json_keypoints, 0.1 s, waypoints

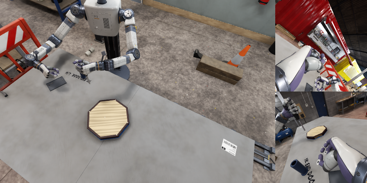R 599 -270 150, -31 77 -55, 91 41 7, 0, tips 18 35 105, 18 58 107, 7 43 72, -10 40 64, -21 39 58. L 668 -56 366, -23 -97 7, -97 22 -14, 0, tips 36 -63 102, 20 -35 71, 5 -34 71, -9 -29 66, -21 -28 66. Base. Camera 1274 380 1048, -54 -1 -84, -9 99 5
{"right": {"points": [636.3, -362.7, 216.4, 589.6, -273.9, 149.8, 607.8, -265.6, 151.1], "thumb": [17.8, 35.3, 105.2], "index": [18.5, 57.9, 106.8], "middle": [6.6, 43.0, 72.2], "ring": [-9.9, 40.1, 64.4], "little": [-21.3, 39.0, 57.9]}, "left": {"points": [695.5, 60.8, 357.8, 658.2, -53.5, 364.4, 677.5, -57.9, 367.3], "thumb": [35.6, -63.4, 102.4], "index": [19.7, -35.5, 71.2], "middle": [5.4, -33.9, 70.8], "ring": [-8.7, -29.5, 66.5], "little": [-21.1, -28.2, 65.9]}, "base": [0.0, 0.0, 0.000]}

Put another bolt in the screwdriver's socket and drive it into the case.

{"right": {"points": [636.1, -383.0, 207.3, 592.0, -307.4, 124.5, 612.3, -297.4, 125.9], "thumb": [17.8, 33.5, 106.9], "index": [18.4, 59.4, 108.0], "middle": [6.6, 43.1, 74.7], "ring": [-10.2, 40.2, 66.0], "little": [-21.3, 39.3, 59.4]}, "left": {"points": [719.1, 88.8, 327.5, 693.9, -28.8, 333.2, 713.6, -31.1, 336.2], "thumb": [34.4, -65.7, 101.4], "index": [21.5, -43.1, 55.6], "middle": [5.5, -44.6, 56.2], "ring": [-9.7, -42.1, 55.6], "little": [-22.1, -41.1, 46.8]}, "base": [0.3, 0.6, 0.000]}
